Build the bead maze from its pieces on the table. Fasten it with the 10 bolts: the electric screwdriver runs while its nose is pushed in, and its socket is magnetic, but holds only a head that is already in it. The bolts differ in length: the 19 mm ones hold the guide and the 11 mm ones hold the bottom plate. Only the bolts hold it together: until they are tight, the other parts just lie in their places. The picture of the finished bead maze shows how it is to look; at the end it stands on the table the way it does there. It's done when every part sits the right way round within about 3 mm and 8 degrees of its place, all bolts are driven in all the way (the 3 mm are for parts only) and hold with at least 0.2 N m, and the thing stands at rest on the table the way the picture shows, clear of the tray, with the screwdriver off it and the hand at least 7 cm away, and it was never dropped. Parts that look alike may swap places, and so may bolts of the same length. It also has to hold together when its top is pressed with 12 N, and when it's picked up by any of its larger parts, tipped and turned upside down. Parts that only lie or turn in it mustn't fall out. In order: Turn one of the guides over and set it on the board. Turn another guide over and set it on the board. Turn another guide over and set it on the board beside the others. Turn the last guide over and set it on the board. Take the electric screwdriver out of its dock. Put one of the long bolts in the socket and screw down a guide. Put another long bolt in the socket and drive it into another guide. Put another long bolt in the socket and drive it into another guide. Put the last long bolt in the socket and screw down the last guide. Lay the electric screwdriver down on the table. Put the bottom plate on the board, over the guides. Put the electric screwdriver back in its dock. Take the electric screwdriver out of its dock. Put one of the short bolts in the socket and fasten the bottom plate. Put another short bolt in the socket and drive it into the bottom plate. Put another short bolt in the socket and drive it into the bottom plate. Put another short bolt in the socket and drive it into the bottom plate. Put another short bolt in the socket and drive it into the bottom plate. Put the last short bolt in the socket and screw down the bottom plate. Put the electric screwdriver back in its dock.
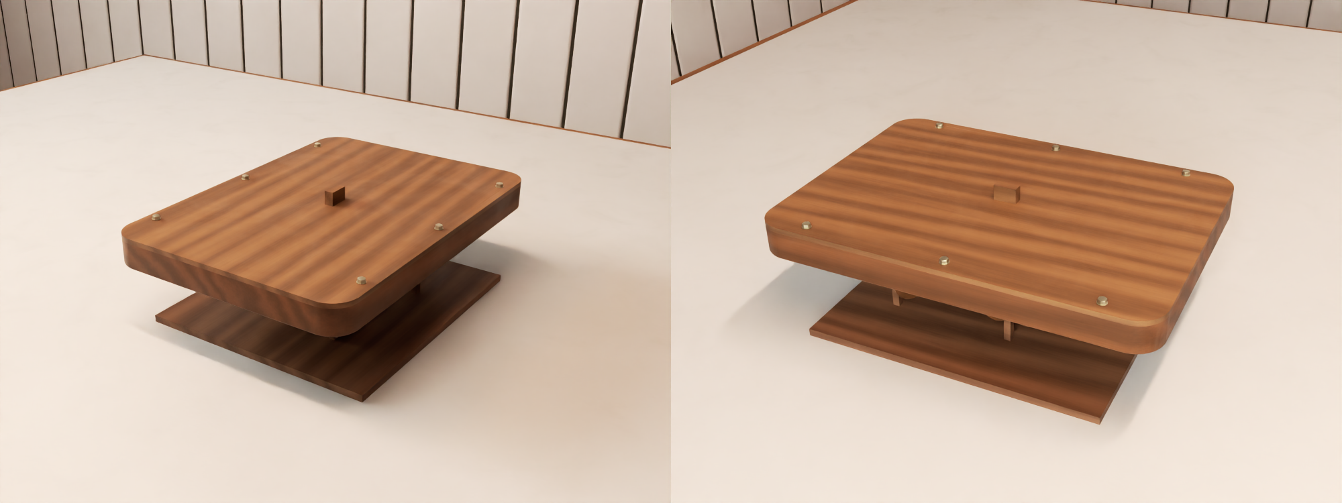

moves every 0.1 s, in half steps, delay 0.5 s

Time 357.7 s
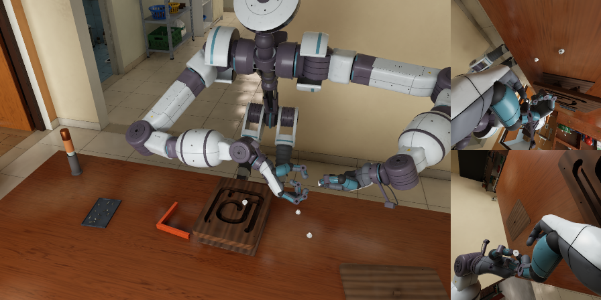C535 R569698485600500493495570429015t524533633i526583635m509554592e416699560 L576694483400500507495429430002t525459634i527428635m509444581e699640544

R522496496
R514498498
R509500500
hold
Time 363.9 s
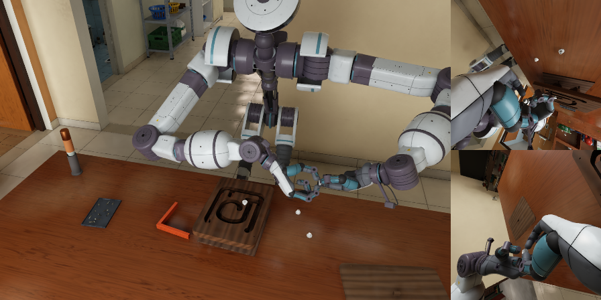C535 R577695482600500493495570429003t525541634i527572635m509555581e424700554 L576694483400500507495429430014t524466634i526418635m509446593e699640544

R487502500507498510500e485464487
R488504499509498514500
R491504500509498515500
R493506499509500515500
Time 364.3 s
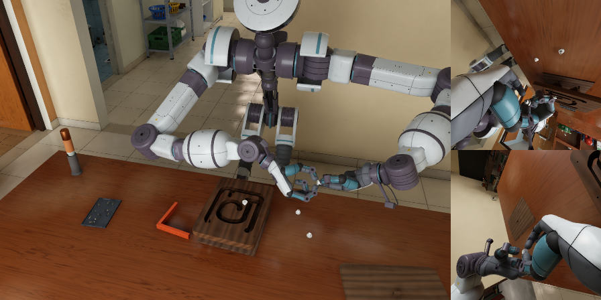C535 R575696482600501493494571429003t524541634i527572635m509555581e423699555 L576694483400500507495429430014t524466634i526418635m509446593e699640544

R495504498509500515500
R496504500509498515500t501504498
R497502499510498517500
R497502499510498517500t501505498
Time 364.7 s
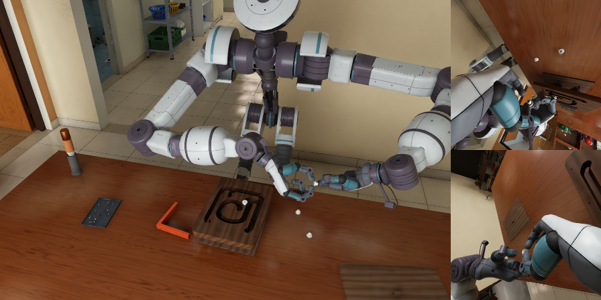C535 R572696482599508494490574433003t524541634i527572635m509555581e420694553 L576694483400500507495429430014t524466634i526418635m509446593e699640544

R497502499508500516500
R496504500508500516500
R496504500508500516500e508462474
R496502500508500516500
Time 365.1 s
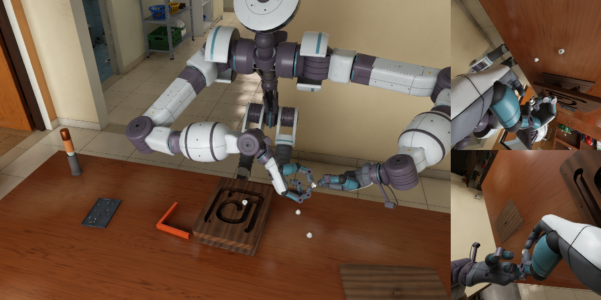C535 R571698482598519495482576438003t524541634i527572635m509555581e420687549 L576694483400500507495429430014t524466634i526418635m509446593e699640544

R497502499508500516500
R496504497508500516500
R495504498508500516500
R493502499506500517500
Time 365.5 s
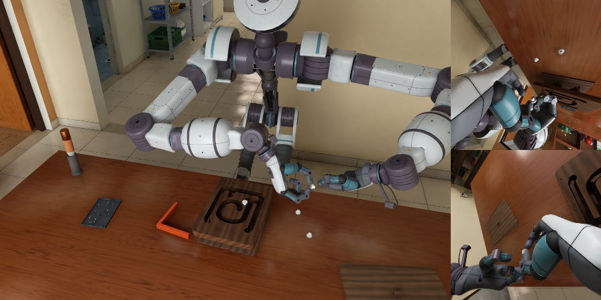C535 R570699481595530497473578443003t524541634i527572635m509555581e422681544 L576694483400500507495429430014t524466634i526418635m509446593e699640544

R494502501506500517500
R495502498506500517500
R495502498506500517500
R495504498505500515500
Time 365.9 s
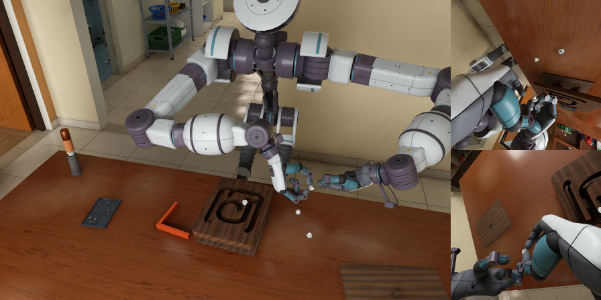C535 R569700481591541498465577447003t524541634i527572635m509555581e424675539 L576694483400500507495429430014t524466634i526418635m509446593e699640544

R493504499505502515500
R493504499505502515500
R493500499504502518500
R493502499504502518500
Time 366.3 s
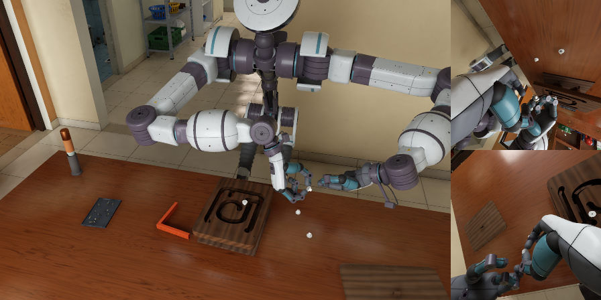C535 R568701481586551500456575450003t524541634i527572635m509555581e427669535 L576694483400500507495429430014t524466634i526418635m509446593e699640544

R493504499503502516500
R492504497505502515500
R490504498505502515500
R493502499503502516500
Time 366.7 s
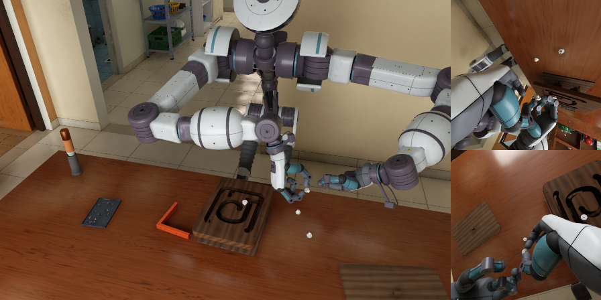C535 R566702481580560501448571453003t524541634i527572635m509555581e430664532 L576694483400500507495429430014t524466634i526418635m509446593e699640544

R493504499503502516500
R493504499504502518500i500496499
R490504498504502518500
R493502499503502516500t501505497
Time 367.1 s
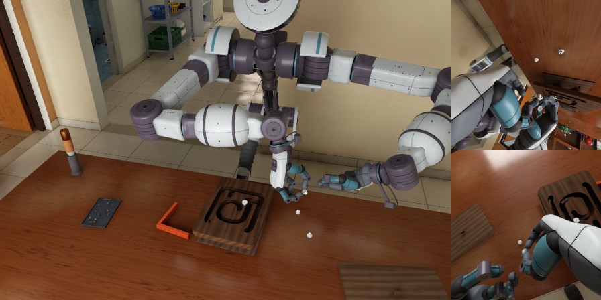C535 R564703481573568502439566456003t524541634i527572635m509555581e433659529 L576694483400500507495429430014t524466634i526418635m509446593e699640544

R490502498501502517500
R490504498501502517500
R491504500501502517500i501496497
R493504499502504514500
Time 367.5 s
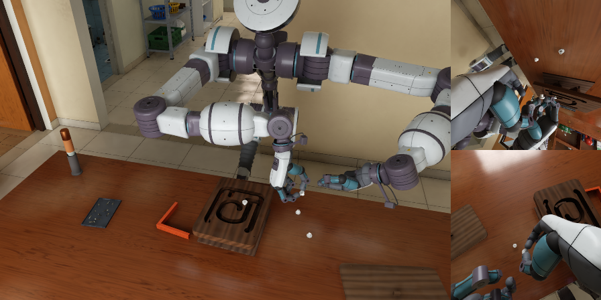C535 R562705481565576502431560459003t524541634i527572636m509555581e437655526 L576694483400500507495429430014t524466634i526418635m509446593e699640544

R490502498503504516500
R490504498503504516500
R491504500501502517500
R491504500501502515500
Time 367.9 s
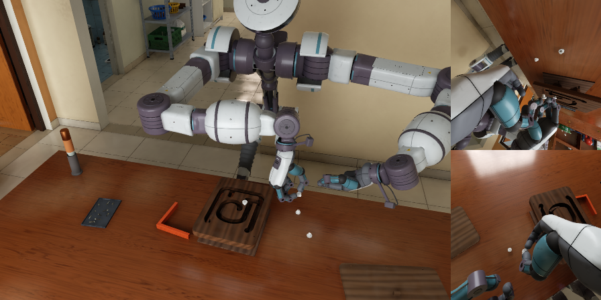C535 R559706480556583503424552460002t525541633i527572637m509555581e441651523 L576694483400500507495429430014t524466634i526418635m509446593e699640544

R491502500501504515500e522474490
R491502500501504517500e524464489
R488502499501504517500e525458488
R488504499501504517500e526458490
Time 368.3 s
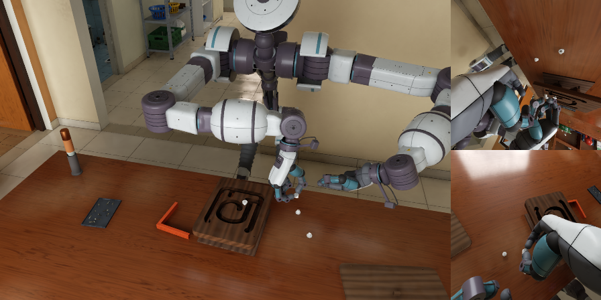C535 R557707480546589503418544463002t525541633i527573636m509555581e445647521 L576694483400500507495429430014t524466634i526418635m509446593e699640544

R491504500501504515500e526460490
R490502498499504516500t500504499e529456491
R487508501500504518500e530462493
R488502499500504518500e532458494 Le499496498
